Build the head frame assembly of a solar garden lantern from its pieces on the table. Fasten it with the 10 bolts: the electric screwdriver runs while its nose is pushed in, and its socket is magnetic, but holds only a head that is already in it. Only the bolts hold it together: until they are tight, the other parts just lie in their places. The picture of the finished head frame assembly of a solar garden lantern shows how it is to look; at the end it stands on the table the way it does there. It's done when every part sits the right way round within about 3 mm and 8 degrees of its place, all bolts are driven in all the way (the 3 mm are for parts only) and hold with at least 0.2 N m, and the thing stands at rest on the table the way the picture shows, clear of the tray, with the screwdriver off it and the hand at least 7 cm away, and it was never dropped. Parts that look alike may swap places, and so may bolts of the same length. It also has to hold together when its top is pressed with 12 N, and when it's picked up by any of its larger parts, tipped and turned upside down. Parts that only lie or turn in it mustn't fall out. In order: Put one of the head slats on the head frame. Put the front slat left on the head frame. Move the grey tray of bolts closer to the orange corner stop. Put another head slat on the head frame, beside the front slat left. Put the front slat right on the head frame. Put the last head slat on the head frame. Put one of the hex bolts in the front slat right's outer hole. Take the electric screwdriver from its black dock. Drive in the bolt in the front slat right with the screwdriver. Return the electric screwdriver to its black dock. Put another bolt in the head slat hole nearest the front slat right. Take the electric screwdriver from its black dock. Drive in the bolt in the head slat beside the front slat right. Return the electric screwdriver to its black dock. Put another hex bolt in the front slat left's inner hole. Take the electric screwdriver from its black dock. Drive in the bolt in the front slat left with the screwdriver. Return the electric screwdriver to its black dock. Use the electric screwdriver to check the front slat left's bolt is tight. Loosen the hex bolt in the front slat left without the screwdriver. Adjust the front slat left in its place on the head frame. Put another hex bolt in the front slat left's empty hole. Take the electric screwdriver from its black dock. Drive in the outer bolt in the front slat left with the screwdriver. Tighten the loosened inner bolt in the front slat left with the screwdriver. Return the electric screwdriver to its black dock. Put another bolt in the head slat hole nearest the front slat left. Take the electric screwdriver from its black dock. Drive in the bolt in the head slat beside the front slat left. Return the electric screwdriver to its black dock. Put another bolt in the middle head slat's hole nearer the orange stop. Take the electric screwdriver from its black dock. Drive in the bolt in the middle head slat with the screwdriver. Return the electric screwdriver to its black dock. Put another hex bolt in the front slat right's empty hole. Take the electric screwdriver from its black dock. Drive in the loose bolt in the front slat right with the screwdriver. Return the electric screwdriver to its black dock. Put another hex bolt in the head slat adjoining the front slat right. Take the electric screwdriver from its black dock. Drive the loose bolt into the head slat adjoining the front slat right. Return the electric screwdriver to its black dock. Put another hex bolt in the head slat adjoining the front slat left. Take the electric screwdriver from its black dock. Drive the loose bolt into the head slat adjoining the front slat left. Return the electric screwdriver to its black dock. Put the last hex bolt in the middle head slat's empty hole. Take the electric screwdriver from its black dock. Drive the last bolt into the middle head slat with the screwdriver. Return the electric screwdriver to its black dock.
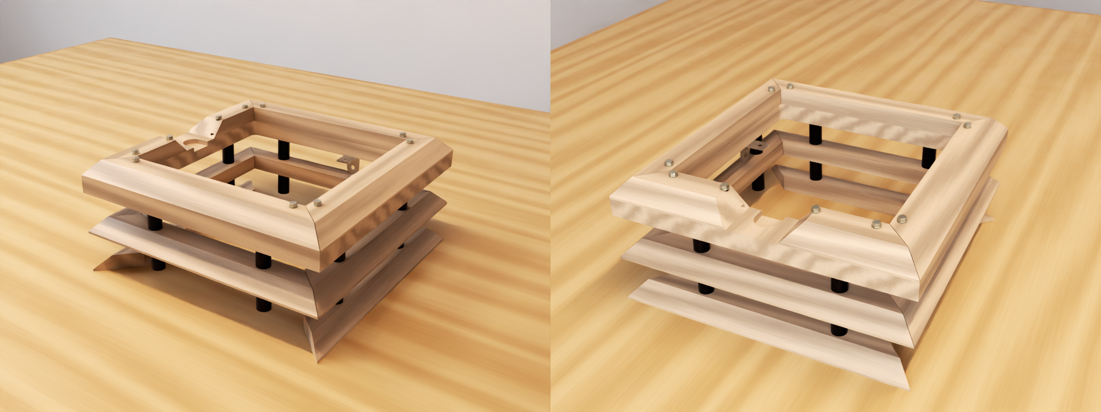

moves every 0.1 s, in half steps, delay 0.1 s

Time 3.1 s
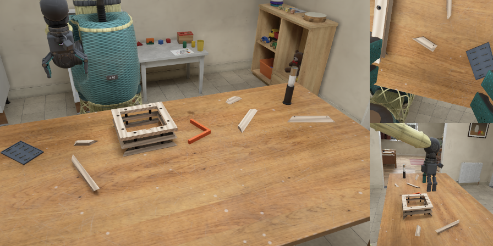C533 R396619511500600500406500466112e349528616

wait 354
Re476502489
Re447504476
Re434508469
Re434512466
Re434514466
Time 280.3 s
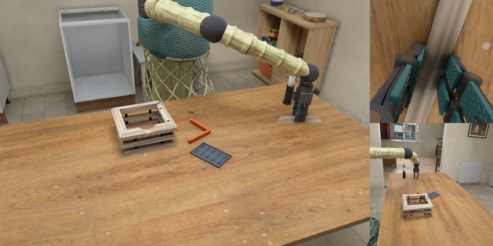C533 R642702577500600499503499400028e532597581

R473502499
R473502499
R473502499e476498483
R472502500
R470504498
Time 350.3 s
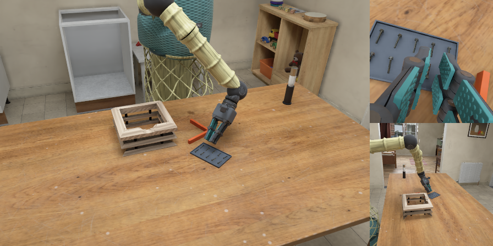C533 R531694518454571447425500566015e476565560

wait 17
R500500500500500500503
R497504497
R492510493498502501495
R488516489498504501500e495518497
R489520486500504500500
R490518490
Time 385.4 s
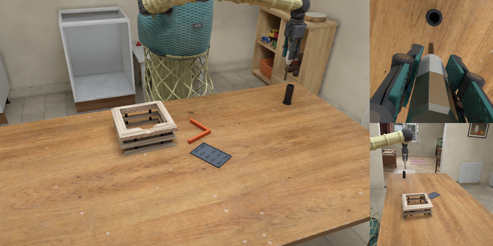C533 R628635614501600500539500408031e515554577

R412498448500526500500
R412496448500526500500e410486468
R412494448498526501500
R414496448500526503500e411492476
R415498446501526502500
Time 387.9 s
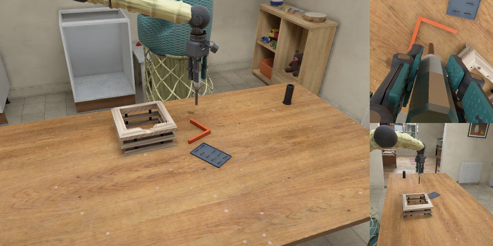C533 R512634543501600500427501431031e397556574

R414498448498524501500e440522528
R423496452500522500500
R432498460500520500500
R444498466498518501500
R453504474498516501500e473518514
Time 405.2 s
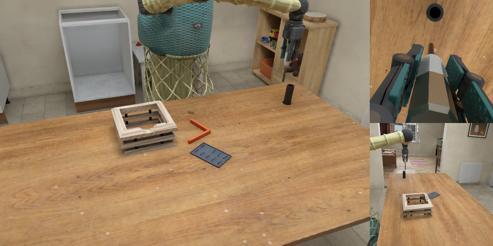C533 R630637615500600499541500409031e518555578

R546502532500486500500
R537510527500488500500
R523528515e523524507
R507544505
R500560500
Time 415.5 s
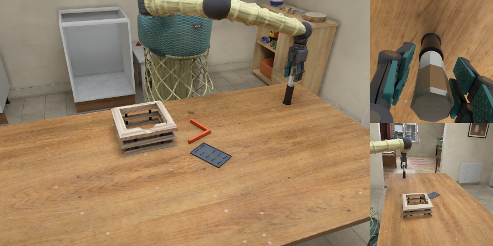C533 R642665623500600499553500415051e533573584

R500416497e487458500
R499418496
R490430485502500499503e474470490
R472452469505498496500
R455480454509496495496
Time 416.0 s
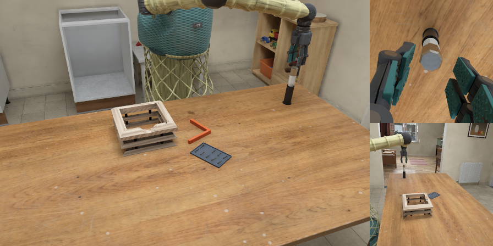C533 R641645621501600500553499415051e529562583

R448504442511494494500e427516448
R443522436511494494493
R435528432509494492500e411536444
R429528431511492491500
R428530430511492491500e401542451
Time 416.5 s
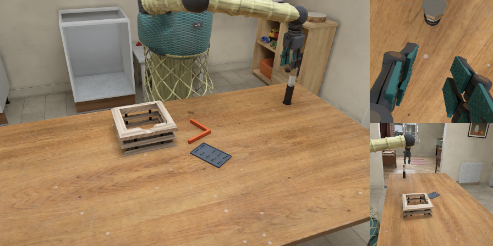C533 R627645606507599508557503418044e509566570

R431530430511492491495
R429532431512492493500e403544463
R429528431511494491500
R429532429511494491500e403546473
R431530427511494491495
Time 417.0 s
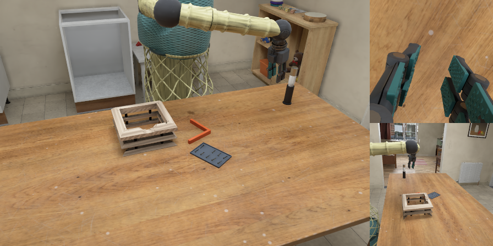C533 R608654587514597519563506422039e482576559

R432532429511492491500e411548485
R433530430510492490500
R433530430510494490500e417546493
R432528426511494491495
R432534426511494491500e428544499
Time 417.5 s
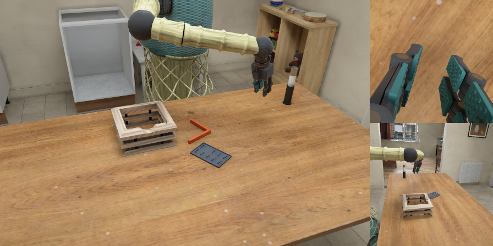C533 R589662568522593529568507427034e458588555

R434534425510494490500
R432532429510494490500
R431530430510492490496e441538507
R433532430510494490500
R432532429510494490497e452538511
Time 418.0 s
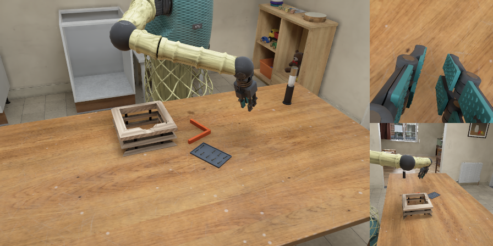C533 R571670548528587540574507433025e440599556

R432532429508494488500
R429530429508494488500e462534510
R429530429510494490500
R431528427508494488496
R432530426507494489500e485530507
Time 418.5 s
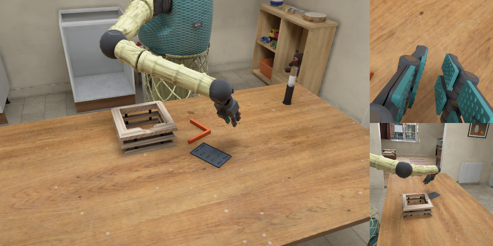C533 R552679529535580549578505437022e429608559

R436530431507496489500
R444528437508496491500
R452526447507496492497
R462530459505496493500
R472532471502498496500e513526503
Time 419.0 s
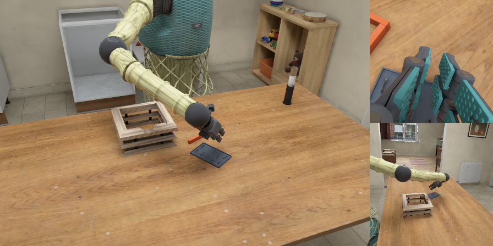C533 R535686511540572556581501441015e428615560

R486534486
R496532495500500500500
R501522502
R501512502
hold
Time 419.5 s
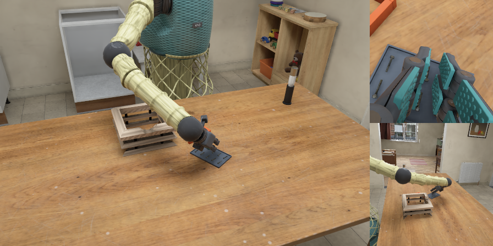C533 R531694507541570558581500442015e431620560

R500500500
hold
hold
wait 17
R501500502500500500503
R504502505
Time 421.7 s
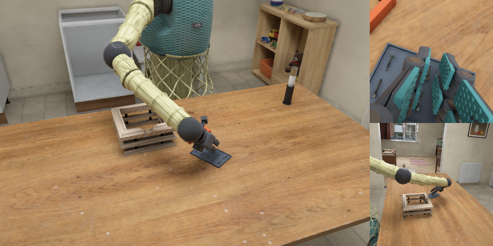C533 R531695507541571558581500442015e431621560

R506506508500500500494
R509510511
R510512512
R509512508
R507512505
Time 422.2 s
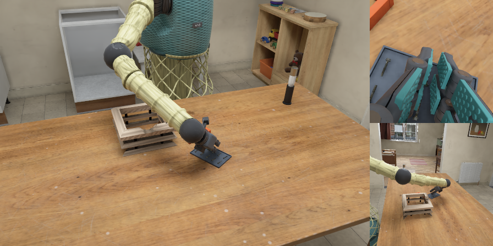C533 R533698509541571558581500442010e432622561

R504508502
R501506502
hold
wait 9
R500502500500500500495
R500502500500500500495
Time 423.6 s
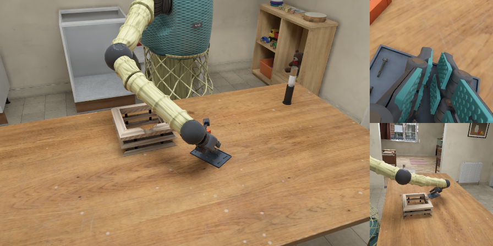C533 R534699509541571558581500442010e432622561

R500502500500500500495
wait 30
R501500502
R500494503
R500484503498502501500
R495470504495502507500
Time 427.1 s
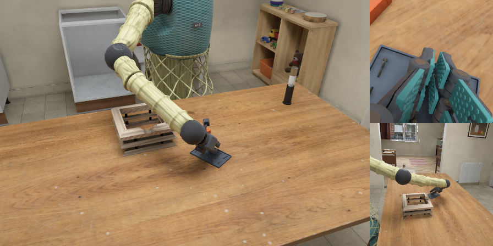C533 R533699509541570558581500442006e432622561

R489462509493502513500e475470497
R481466515489504522500
R471474518485508530500
R462472523480510539500
R456468528475512546500e462432500
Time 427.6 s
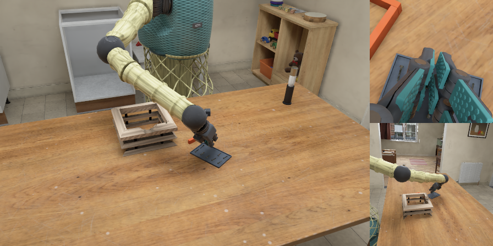C533 R529692512532581550578507438006e424613560

R456464531471514547500
R453464531469516548500
R453462528468516549500e486436501
R454464529467516548500
R456466531465516546500
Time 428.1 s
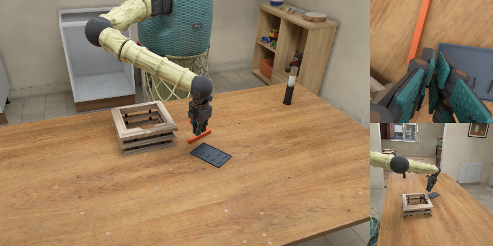C533 R517683519499597524563519424006e416595561

R454464529464516545500e507450499
R454464529463514543500
R457466530463514540500e516462497
R462470526465514536500
R465474521468512534500
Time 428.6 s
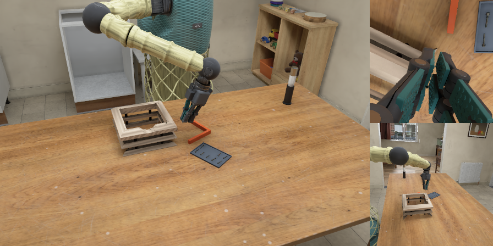C533 R504674527463593494544512411006e416582561

R469482520473508527500e527468496
R475490517476506522500e530462496
R484506513484506515500
R492522506492504509500
R497524503497502505500
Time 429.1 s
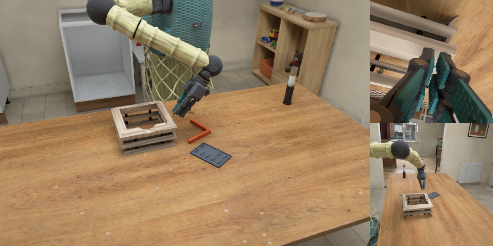C533 R497670532443579477535498407006e422574560

R498516501
hold
hold
hold
hold
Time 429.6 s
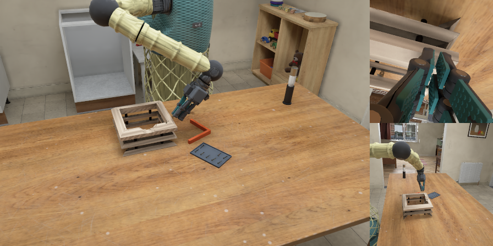C533 R496674532441577476535497406006e424575560

R500500500
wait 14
R499498498
R494498499
R492498499
R490500498
R490500498
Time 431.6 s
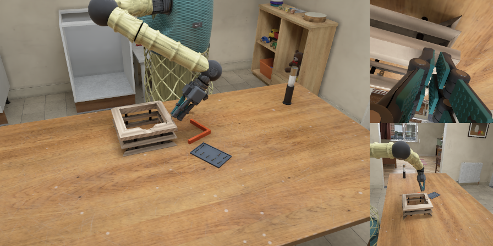C533 R495674532441577476535497406006e423575560

R490500498
R492500496
R492500496
R493500498
R494500499
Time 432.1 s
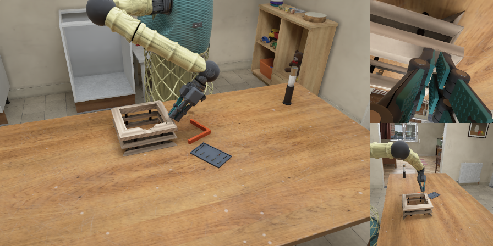C533 R492674531441577476535497406006e421575561

R497502500
R498504501
R500506500e497510500
R500506500
R500506500
